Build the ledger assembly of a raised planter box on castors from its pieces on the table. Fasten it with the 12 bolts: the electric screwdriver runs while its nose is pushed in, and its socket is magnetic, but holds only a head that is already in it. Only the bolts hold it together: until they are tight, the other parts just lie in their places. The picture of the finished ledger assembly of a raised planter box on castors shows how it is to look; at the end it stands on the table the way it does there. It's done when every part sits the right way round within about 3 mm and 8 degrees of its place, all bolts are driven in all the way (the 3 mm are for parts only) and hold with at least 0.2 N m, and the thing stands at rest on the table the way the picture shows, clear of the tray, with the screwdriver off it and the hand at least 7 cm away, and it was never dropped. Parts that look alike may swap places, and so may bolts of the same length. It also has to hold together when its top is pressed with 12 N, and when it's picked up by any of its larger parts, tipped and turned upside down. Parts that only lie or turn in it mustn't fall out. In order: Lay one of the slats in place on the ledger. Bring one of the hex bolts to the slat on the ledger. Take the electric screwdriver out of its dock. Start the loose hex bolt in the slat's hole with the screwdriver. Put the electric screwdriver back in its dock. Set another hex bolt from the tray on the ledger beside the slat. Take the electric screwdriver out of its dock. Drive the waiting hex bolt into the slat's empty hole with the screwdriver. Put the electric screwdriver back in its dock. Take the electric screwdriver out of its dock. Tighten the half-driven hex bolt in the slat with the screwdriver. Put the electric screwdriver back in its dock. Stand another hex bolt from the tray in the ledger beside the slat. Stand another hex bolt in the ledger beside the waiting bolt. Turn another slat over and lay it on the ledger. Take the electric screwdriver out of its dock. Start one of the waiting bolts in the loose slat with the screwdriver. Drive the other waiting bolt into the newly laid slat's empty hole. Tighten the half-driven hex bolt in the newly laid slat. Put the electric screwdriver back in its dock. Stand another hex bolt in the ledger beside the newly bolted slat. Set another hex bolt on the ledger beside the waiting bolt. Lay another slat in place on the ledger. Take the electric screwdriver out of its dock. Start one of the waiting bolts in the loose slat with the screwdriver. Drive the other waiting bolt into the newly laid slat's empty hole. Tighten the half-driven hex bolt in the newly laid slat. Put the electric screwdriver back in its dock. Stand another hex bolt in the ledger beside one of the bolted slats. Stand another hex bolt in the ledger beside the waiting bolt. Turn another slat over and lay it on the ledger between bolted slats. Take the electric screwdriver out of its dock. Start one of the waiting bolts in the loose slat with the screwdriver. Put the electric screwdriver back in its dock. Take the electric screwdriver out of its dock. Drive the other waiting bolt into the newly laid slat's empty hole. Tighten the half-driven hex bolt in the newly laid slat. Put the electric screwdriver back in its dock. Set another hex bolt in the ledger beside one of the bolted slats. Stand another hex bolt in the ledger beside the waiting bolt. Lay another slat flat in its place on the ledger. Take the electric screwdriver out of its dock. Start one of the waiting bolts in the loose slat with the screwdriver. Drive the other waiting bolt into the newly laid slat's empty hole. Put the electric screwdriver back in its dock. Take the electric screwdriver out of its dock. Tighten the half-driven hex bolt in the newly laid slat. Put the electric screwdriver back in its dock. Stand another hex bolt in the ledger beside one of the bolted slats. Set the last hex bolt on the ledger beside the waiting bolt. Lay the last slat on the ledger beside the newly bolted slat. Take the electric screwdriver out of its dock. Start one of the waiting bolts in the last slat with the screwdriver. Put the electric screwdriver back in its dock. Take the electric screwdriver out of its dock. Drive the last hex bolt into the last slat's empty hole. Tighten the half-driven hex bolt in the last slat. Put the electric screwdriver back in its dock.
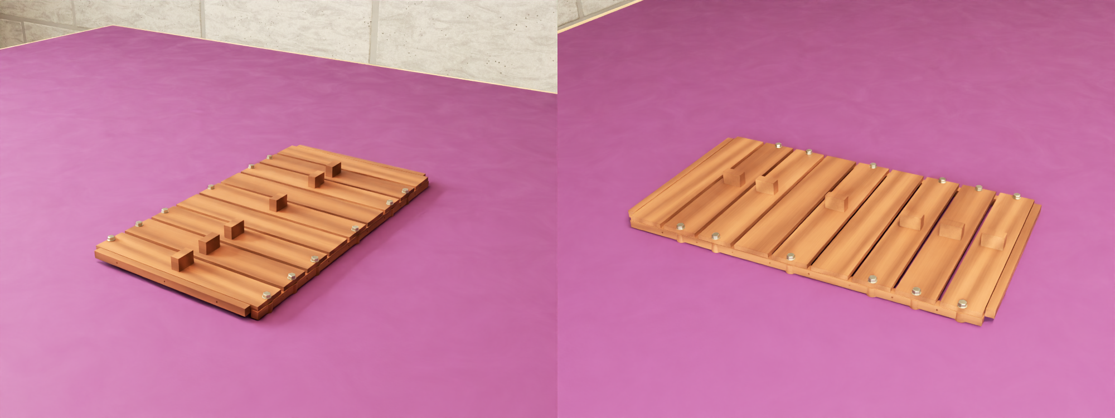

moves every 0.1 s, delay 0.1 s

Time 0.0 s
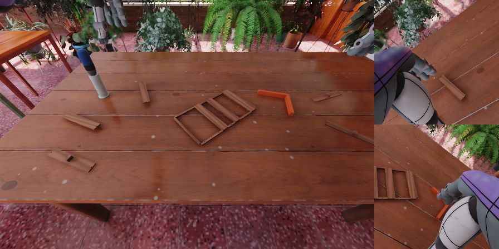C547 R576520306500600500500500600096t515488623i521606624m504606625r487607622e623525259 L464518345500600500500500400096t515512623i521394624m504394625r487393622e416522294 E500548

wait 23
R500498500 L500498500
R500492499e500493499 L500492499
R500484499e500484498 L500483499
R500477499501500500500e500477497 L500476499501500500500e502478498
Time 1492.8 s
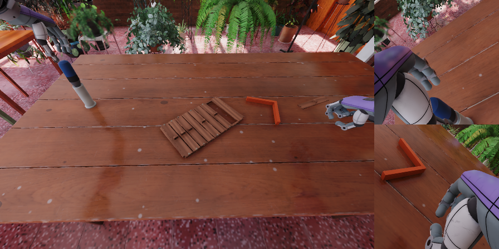C550 R631594340498600509475491596005t518533606i518561608m506544573r490540566e616553244 L398552379504600497505496400058t515490624i521417625m504417625r488416622e398537291 E513550

B504471508
B504469509
B505468509
B505467509
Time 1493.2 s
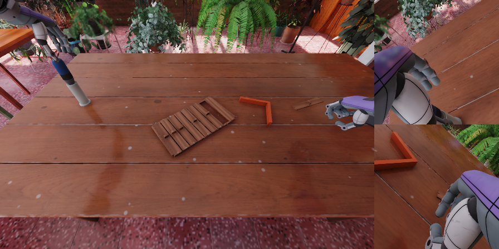C550 R631594340498600509475491596005t518533606i518561608m506544574r490540566e616553244 L398552379504600497505496400058t515490624i521417625m504417625r488416622e398537291 E513550

B505465510
L501500500 B505464510
B505462510
B506461511
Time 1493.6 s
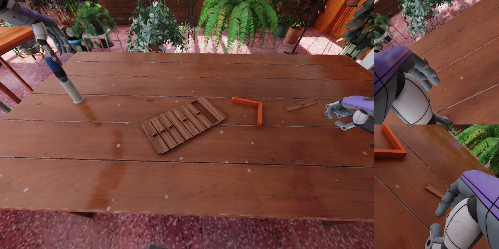C550 R631594340498600509475491596005t518533606i518561608m506544574r490540566e616553244 L398552379504600497505496400058t515490624i521417625m504417625r488416622e398537291 E513550

B506461511
B506461511
B506460511
B506459511
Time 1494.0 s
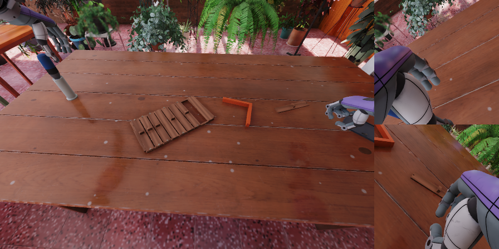C550 R631594340498600509475491596005t518533606i518561608m506544574r490540566e616553244 L398552379504600497505496400058t515490624i521417625m504417625r488416622e398537291 E513550

B505460511
B506459511
B506460511
B506460511
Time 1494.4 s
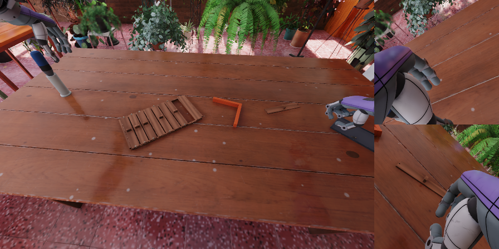C550 R631594340498600509475491596005t518533606i518561608m506544574r490540566e618553245 L398551379504600497505496400058t515490624i521417625m504417625r488416622e400537290 E513550

B505461511
B505461511
B505463510
B506463510
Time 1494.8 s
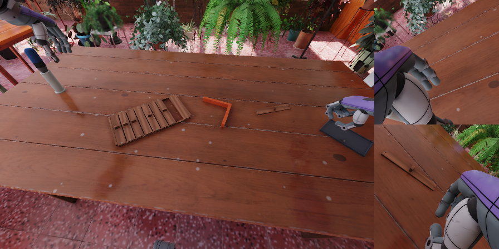C550 R631594340498600509475491596005t518533606i518561608m506544574r490540566e618553244 L398551379504600497505496400058t515490624i521417625m504417625r488416622e400537290 E513550

B505465510
B505467510
B505468509
B505469508
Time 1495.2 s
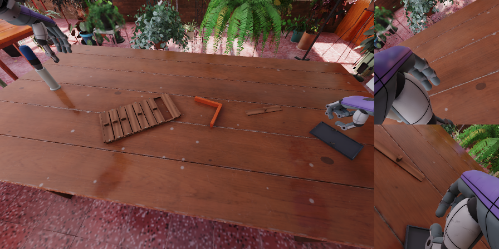C550 R631594340498600509474491596005t518533606i518561608m506544574r490540566e616553244 L398551379504600497505496400058t515490624i521417625m504417625r488416622e398537291 E513550

B504471508
B503473508
B503476507
B503478506
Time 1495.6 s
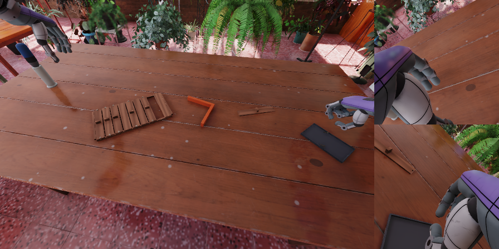C550 R631594340498600509474491596005t518533606i518561608m506544574r490540566e616553244 L398552379504600497505496400058t515490624i521417625m504417625r488416622e398537291 E513550

B503480505
B503482505
B502484504
B502487504
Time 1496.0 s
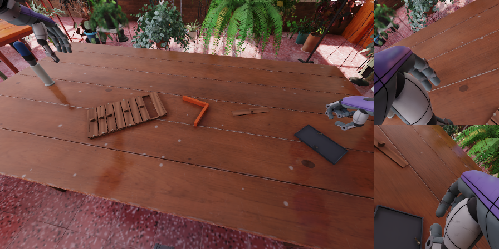C550 R631594340498600509475491596005t518533606i518561608m506544574r490540566e617553244 L398552379504600497505496400058t515490624i521417625m504417625r488416622e399537291 E513550

B501489503
B501492502
B501495501
B501497501
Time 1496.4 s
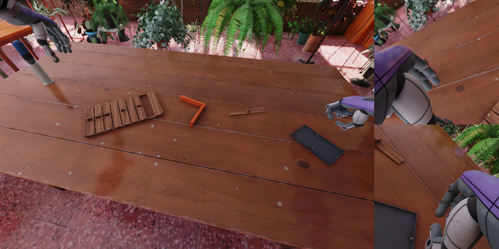C550 R631594340498600509475491596005t518533606i518561608m506544574r490540566e616553244 L398551379504600497505496400058t515490624i521417625m504417625r488416622e398537291 E513550

hold
hold
hold
hold
hold
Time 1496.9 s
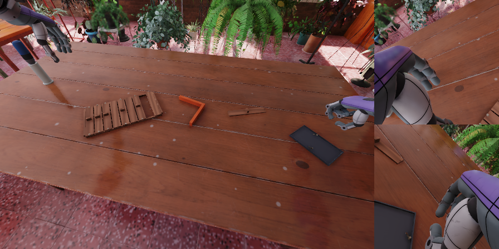C550 R631594340498600509475491596005t518533606i518561608m506544574r490540566e616553244 L398552379504600497505496400058t515490624i521417625m504417625r488416622e398537291 E513550

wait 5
E496500
E478500
E452500
E432500
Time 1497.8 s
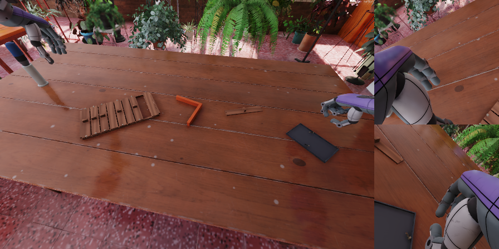C550 R629594342498600509472491596005t518533606i518561608m506544574r490540566e616553247 L394552376504600497507496400058t515490624i521417625m504417625r488416622e397537289 E512550

E432500
E454500
hold
hold
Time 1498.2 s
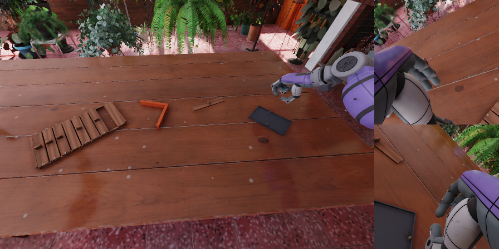C550 R595594373495600508447491584005t518533606i518561608m506544574r490540566e608553277 L360552341505600498534496406058t515490624i521417625m504417625r488416622e386537257 E496550

hold
hold
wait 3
R500496500
R500492500
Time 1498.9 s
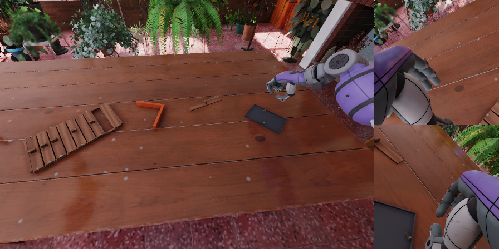C550 R592594374495600508446491584005t518533606i518561608m506544574r490540566e607553279 L358552339505600498535496407058t515490624i521417625m504417625r488416622e386537256 E495550

R500501500
R500517501
R500528501500499500500
R500531501
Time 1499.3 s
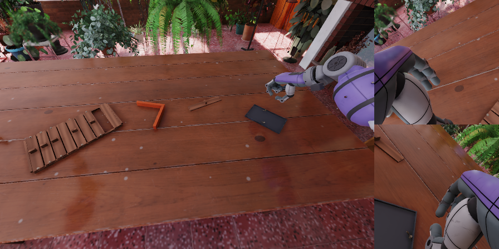C550 R592597374495600508446491584005t518533606i518561608m506544574r490540566e607554279 L358552339505600498535496407058t515490624i521417625m504417625r488416622e386537256 E495550

R501526500
R500520500
R500512500
R500505500
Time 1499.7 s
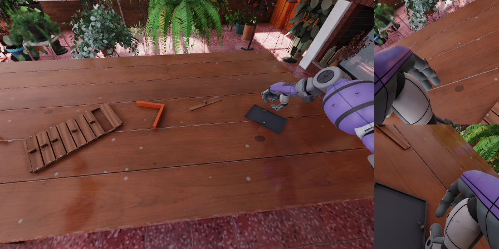C550 R592606374495600508445491583005t518533606i518561608m506544574r490540566e604558279 L358552339505600498535496407058t515490624i521417625m504417625r488416622e386537256 E495550

hold
hold
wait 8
R499501500500499500500
R497503499
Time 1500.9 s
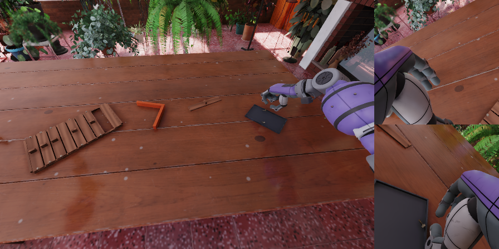C550 R592607374495600508445491583005t518533606i518561608m506544574r490540566e604558279 L358552339505600498535496407058t515490624i521417625m504417625r488416622e386537256 E495550

R496504499500499500500
R496505499
R496504500500499500500
R496504499t500499500i500501500
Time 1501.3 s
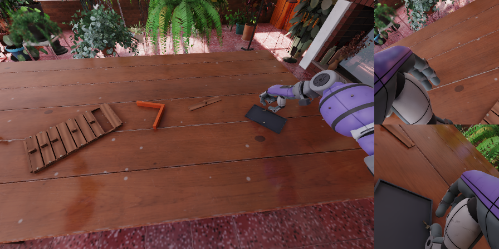C550 R591609374495600508444491582005t518533606i518561608m506544574r490540566e603559279 L358552339505600498535496407058t515490624i521417625m504417625r488416622e386537256 E495550

R496504499500499500500
R497505499
R498505499499499500500
R498505499i499500500
